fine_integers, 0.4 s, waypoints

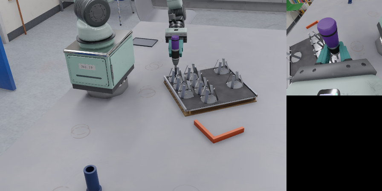R 302 105 157, 20 -85 -49, -97 -23 1, 32. Camera 714 -1230 812, -34 78 -52, 93 36 -7
30197,10457,15700,17937,-14067,10377,3238

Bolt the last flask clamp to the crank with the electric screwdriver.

30202,10460,15292,17972,-14090,10351,0
